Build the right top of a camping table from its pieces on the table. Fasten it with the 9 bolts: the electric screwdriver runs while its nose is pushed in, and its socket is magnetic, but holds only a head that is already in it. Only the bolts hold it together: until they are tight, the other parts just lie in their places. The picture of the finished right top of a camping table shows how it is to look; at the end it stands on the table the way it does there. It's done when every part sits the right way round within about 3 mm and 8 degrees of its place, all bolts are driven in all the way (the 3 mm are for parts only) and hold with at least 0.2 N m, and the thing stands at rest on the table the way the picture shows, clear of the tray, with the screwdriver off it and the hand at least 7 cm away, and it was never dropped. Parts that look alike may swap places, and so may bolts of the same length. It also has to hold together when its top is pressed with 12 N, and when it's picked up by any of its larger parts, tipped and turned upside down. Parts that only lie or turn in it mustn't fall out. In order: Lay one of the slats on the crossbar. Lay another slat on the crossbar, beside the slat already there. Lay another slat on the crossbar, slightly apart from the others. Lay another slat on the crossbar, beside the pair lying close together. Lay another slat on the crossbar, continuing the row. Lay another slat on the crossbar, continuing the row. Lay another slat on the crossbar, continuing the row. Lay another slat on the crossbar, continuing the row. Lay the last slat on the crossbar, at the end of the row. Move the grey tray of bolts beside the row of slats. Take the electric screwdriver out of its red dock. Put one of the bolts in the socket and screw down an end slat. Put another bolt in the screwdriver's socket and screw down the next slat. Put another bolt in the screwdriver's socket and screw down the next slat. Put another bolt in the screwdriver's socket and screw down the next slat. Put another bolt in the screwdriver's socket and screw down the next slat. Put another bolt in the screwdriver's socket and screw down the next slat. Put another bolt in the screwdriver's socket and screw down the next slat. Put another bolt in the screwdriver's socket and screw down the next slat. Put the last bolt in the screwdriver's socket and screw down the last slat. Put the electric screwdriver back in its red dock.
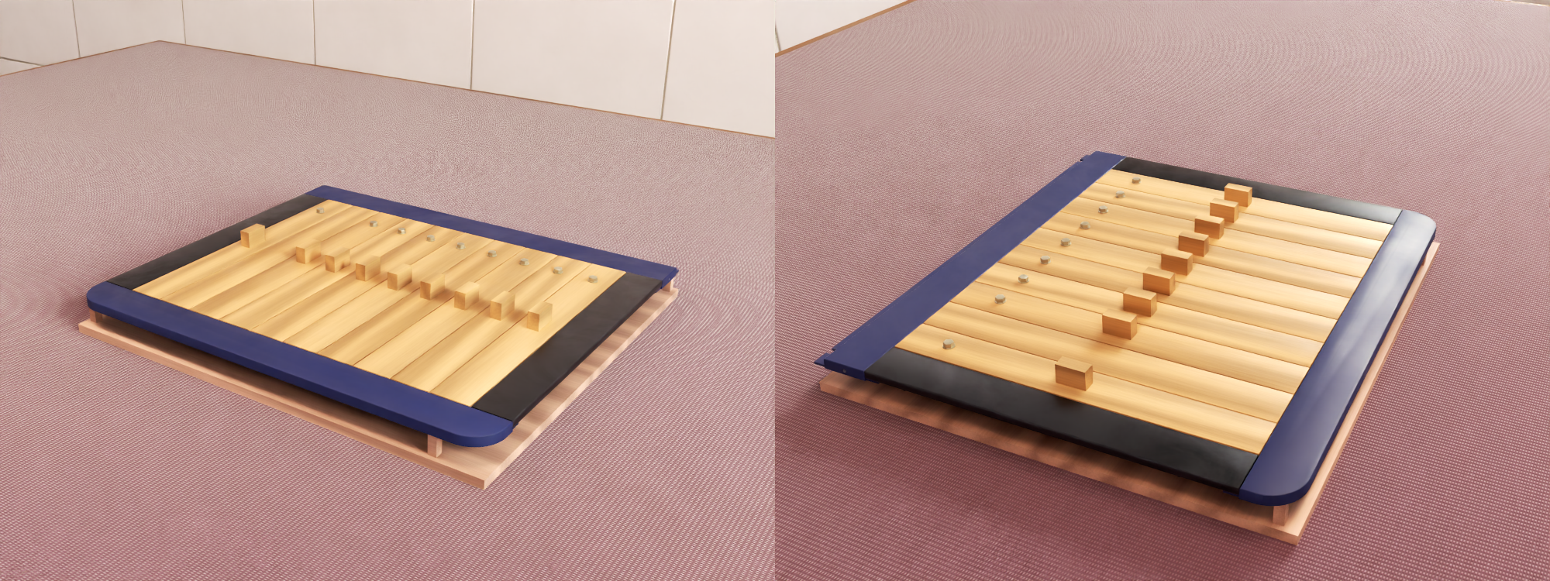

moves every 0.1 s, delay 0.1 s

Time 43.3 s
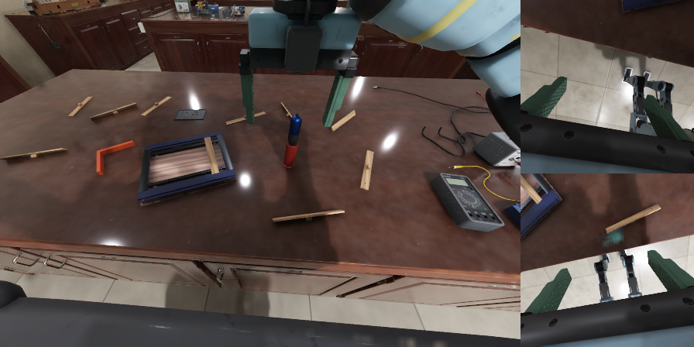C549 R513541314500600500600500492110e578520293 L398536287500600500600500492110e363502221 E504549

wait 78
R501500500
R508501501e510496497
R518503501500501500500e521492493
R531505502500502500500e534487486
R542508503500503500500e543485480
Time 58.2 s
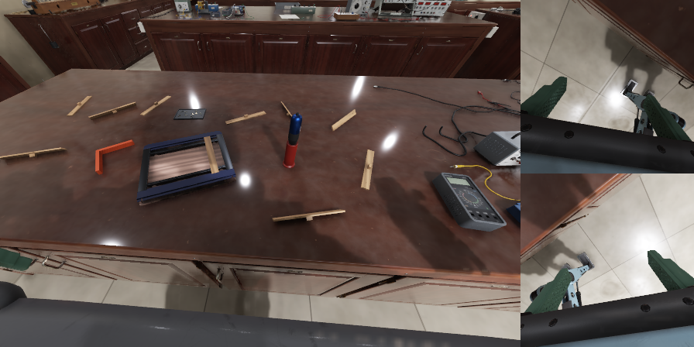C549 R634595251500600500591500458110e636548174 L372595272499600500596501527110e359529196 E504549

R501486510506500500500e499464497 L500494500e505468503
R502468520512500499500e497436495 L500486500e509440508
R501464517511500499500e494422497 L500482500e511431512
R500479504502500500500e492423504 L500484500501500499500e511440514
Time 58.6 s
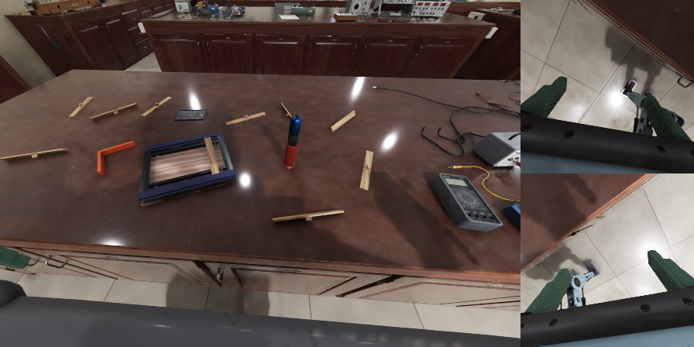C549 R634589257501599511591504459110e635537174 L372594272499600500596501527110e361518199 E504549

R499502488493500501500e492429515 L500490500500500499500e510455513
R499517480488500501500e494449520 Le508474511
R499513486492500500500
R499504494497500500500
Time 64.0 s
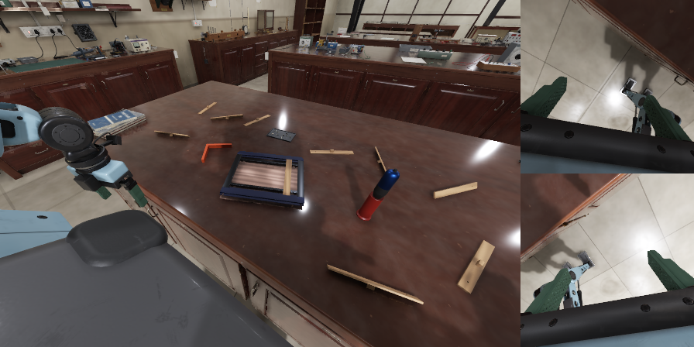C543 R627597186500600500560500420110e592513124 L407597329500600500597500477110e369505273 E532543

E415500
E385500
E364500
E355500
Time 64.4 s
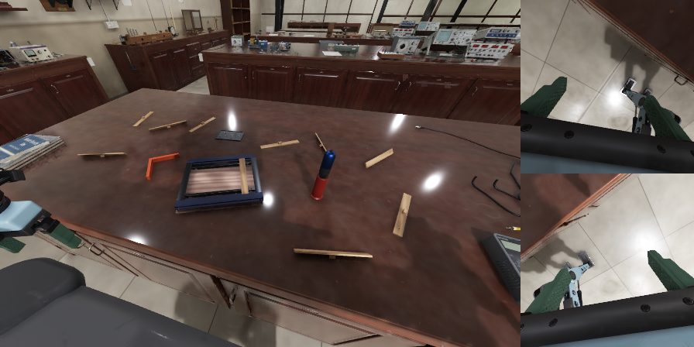C543 R635597235500600500585500447110e625513164 L378597288500600500599500514110e363505222 E511543

E359500
E374500
E400500
E434500
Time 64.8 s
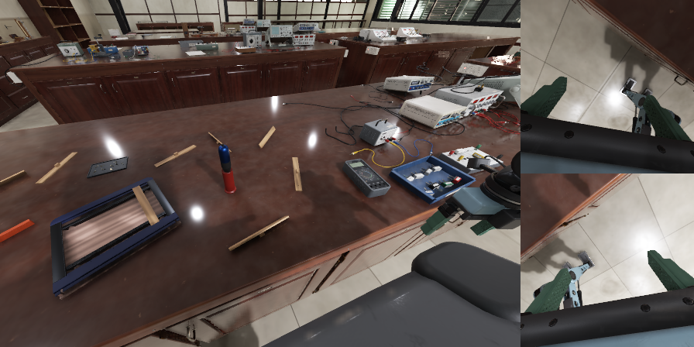C543 R610597310500600500600500504110e641513246 L368597210500600500574500567110e392505147 E477543

hold
hold
hold
hold
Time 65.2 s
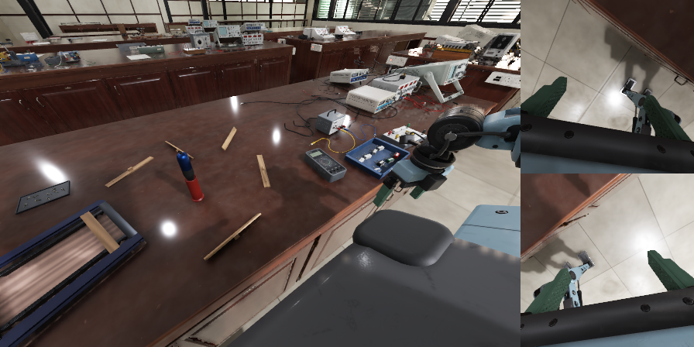C543 R596597328500600500598500521110e637513269 L373597188500600500561500579110e408505130 E467543

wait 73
E511502
E537506
E571511
E601516
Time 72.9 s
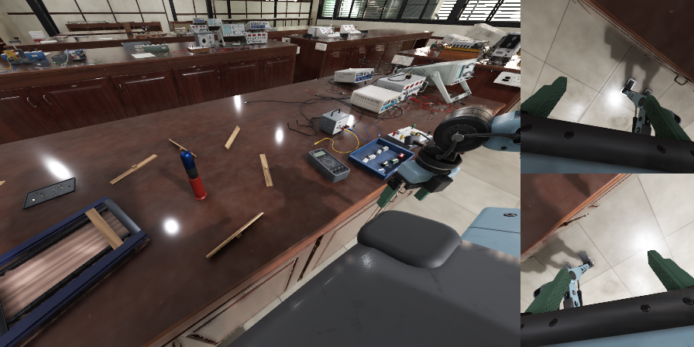C544 R600596323500600500599500516110e639513263 L372597194500600500565500576110e404505134 E470543

E619519
E621519
E605516
E574512
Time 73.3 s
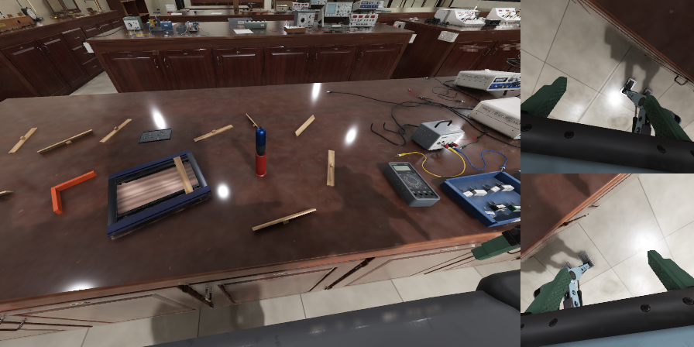C548 R630595270500600500595500470110e638512198 L368595257500600500592500539110e370503189 E497548

hold
hold
hold
hold
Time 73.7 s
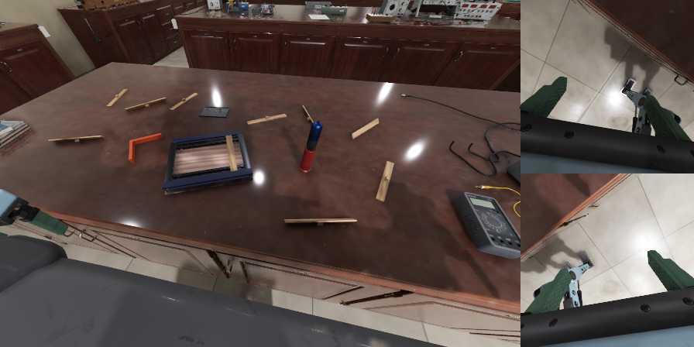C550 R635594237500600500585500447110e625511166 L378595290500600500599500514110e363503223 E511550

hold
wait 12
R496501504500499500500
R489503509500498500500
R478505517500496500500
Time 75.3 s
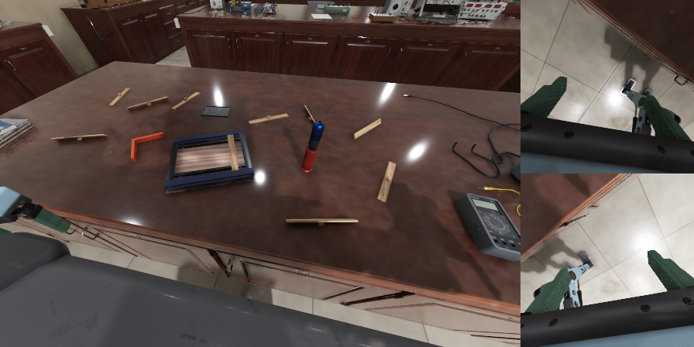C550 R635595237500600500585500447110e625511166 L379595290500600500599500514110e363503224 E511550

R468506524500494500460
R462508530500493500460
R460509532500493500460
R459509532500493501460 L500500500
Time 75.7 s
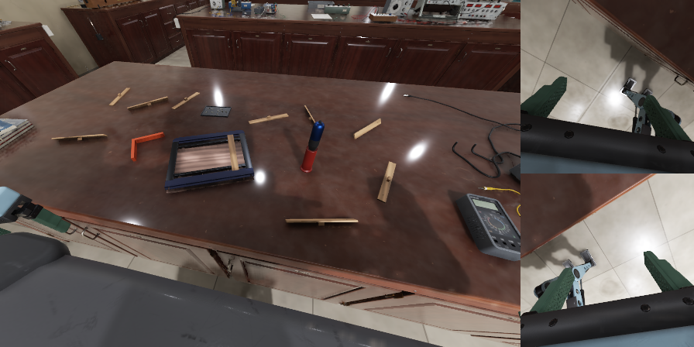C550 R622597247500600500589499454093e632517175 L379595290500600500599500514110e363503224 E511550

R460509532500492501460
R460509532500492500472
R459509532501493500500
R459509531501493500500
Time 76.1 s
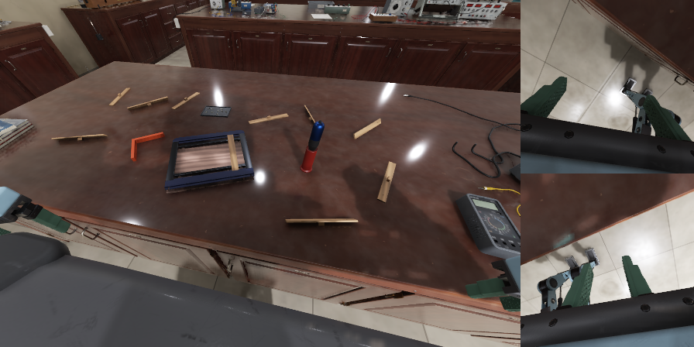C550 R605601261500600499594500465036e642539194 L378595290500600500599500514110e363503224 E511550

R459509531500493500500e491559560
R459509531500493500500
R461508530500493500500e481535555
R461509530500492501500e480520552
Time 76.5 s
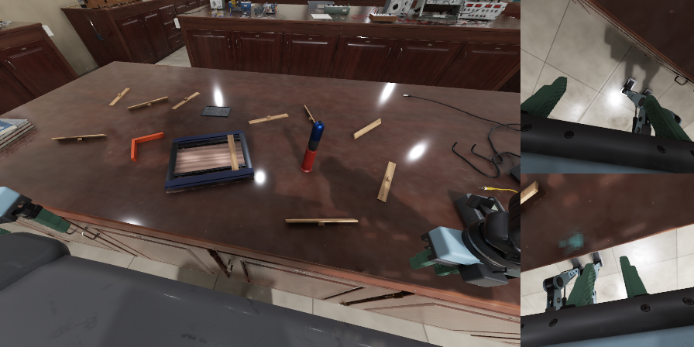C550 R587605275500600500597500475036e639565220 L378595290500600500599500514110e363503224 E511550

R461509530500492500500e481505550
R460509531500493500500e479500550
R459509532501493500500e475501548
R459510532501492501500e473500544
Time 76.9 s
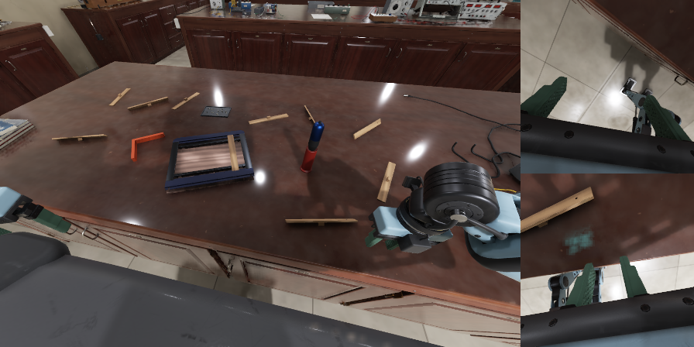C550 R570609288500600499599500486036e630570243 L378595290500600500599500514110e363503224 E511550

R461509531500492501500
R467511526500494500500
R474515520501496500500
R485515512501497501500
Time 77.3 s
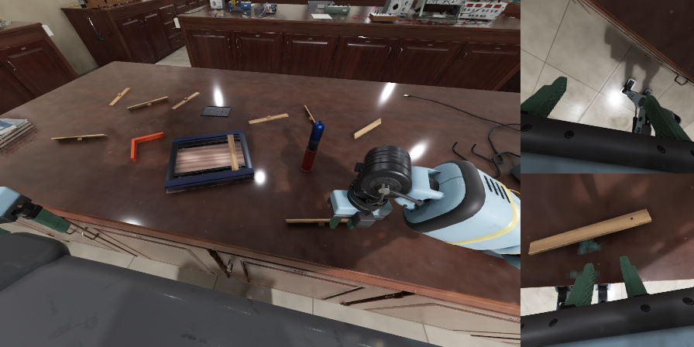C550 R554613301500600499600500497036e617571260 L378595290500600500599500514110e363503224 E511550

R494511504
R499507501
R500503500
hold
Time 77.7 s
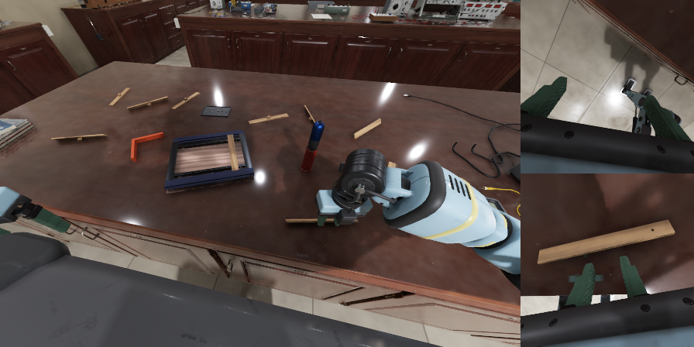C550 R549618305500600500600500499036e613574263 L378595290500600500599500514110e363503224 E511550

hold
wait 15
R500502500
R498509500500500499500
R497515500
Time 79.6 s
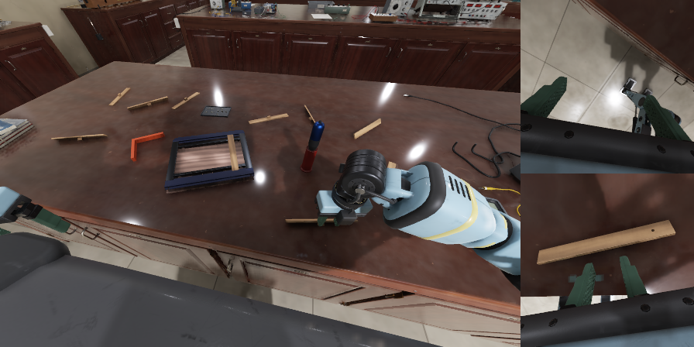C550 R550619305499600500600501499036e614574262 L378595290500600500599500514110e363503224 E511550

R497517501
R498516502
R499509504500499500500
R500501507
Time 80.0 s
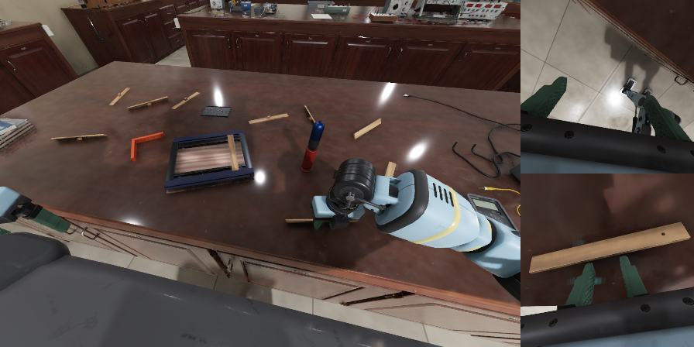C550 R549626305500600500600500499036e612577262 L378595290500600500599500514110e363503224 E511550

R500497511
R499497513
R499498513
R500497512
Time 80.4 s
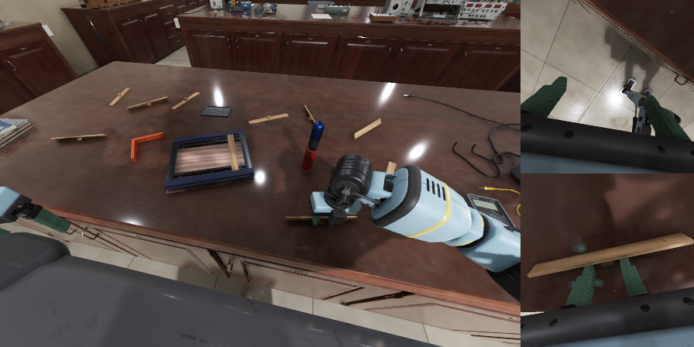C550 R548626309500600500600500500036e610576264 L378595290500600500599500514110e363503224 E511550

R500492511
R500489510
R500490510
R500493509
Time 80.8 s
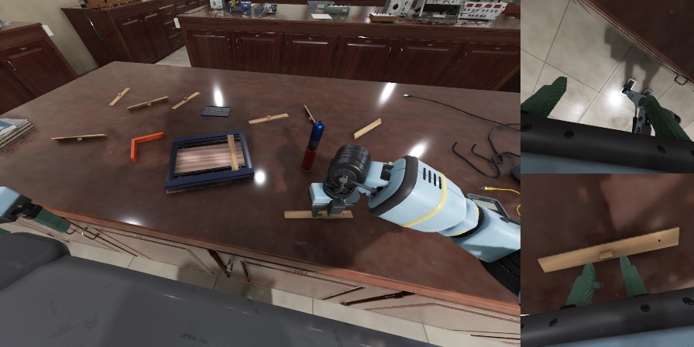C550 R548623314500600500600500500036e609574267 L378595290500600500599500514110e363503224 E511550

R500497506
R500499502
R500500500
hold
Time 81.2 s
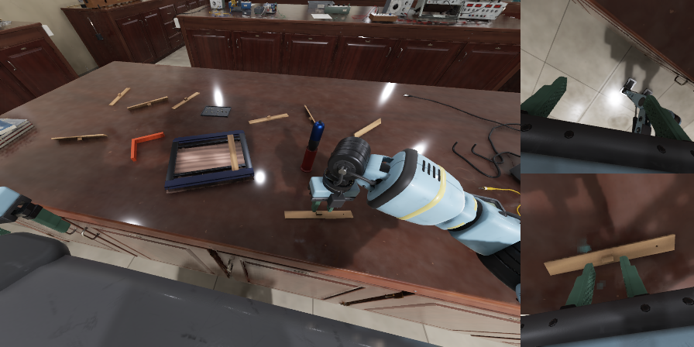C550 R548621317500600500600500500036e608573268 L378595290500600500599500514110e363503224 E511550

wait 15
R500501500
R500505500
R500510500
R500515499
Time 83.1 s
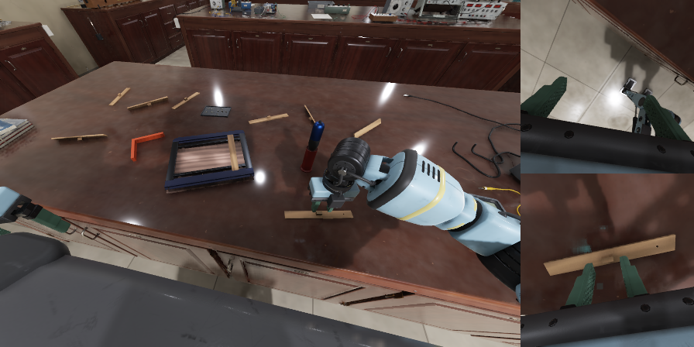C550 R548622317500600500600500500036e608573268 L378595290500600500599500514110e363503224 E511550

R500517499
R500513500
R500507500
R500503500
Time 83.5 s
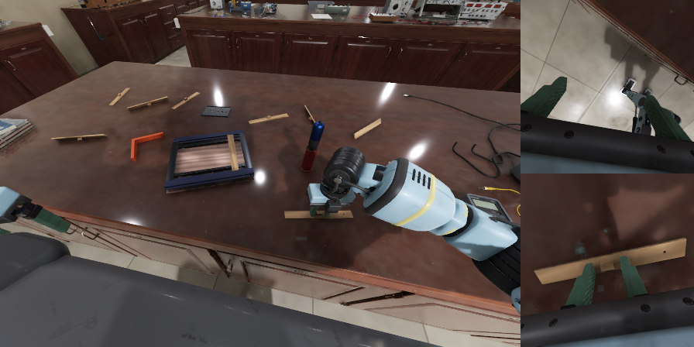C550 R548628316500600500600500500036e607576267 L378595290500600500599500514110e363503224 E511550

hold
hold
R500500500500500500464
hold
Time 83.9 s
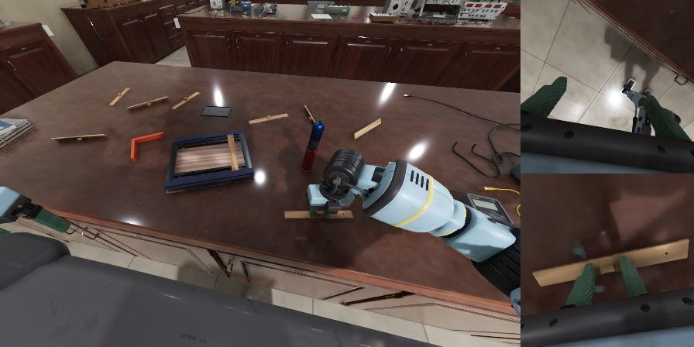C550 R548629316500600500600500500036e607576267 L378595290500600500599500514110e363503224 E511550

hold
hold
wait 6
R500496500
R500489500
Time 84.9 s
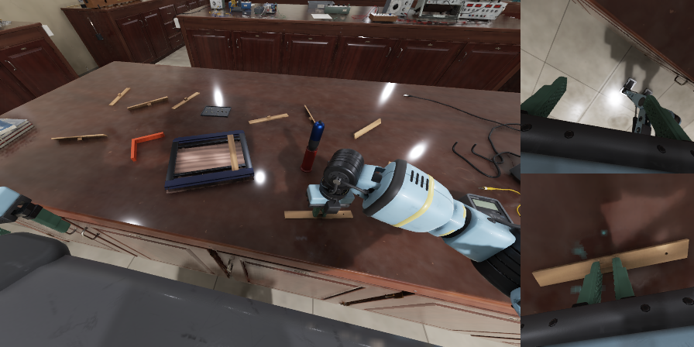C550 R548629316500600500600500500017e607576267 L378595290500600500599500514110e363503224 E511550

R500480500
R500470499
R500467499
R501474500
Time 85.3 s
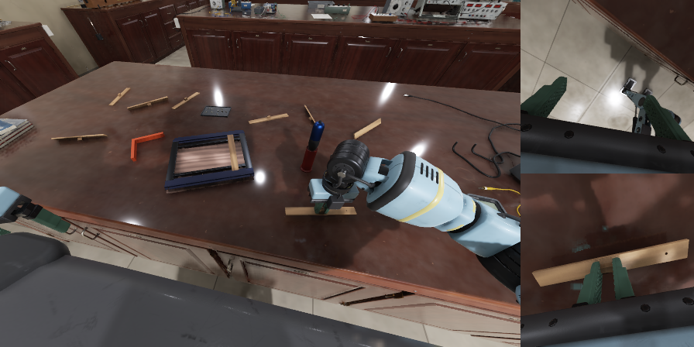C550 R548620316500600500600500500017e608573268 L378595290500600500599500514110e363503224 E511550

R501484500
R500494500
hold
hold
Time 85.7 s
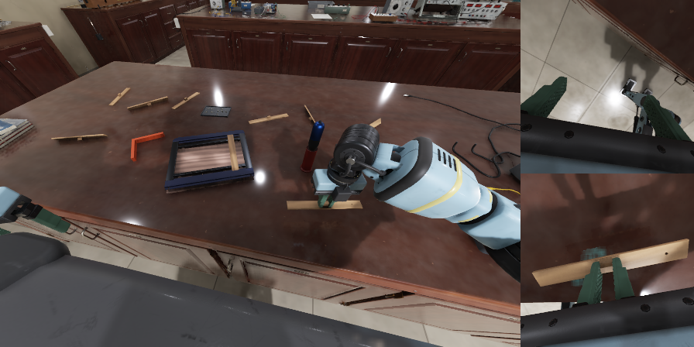C550 R548612316500600500600500500017e608569269 L378595290500600500599500514110e363503224 E511550

hold
B500501501
B501505509
B501512524
B502520540
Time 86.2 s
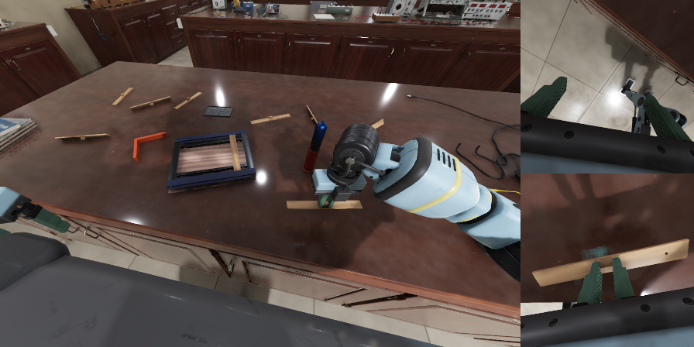C550 R548613316500600500600500500017e609569268 L378594290500600500599500514110e363503225 E511550

B502526552
B502529556
B502529555
B502524547
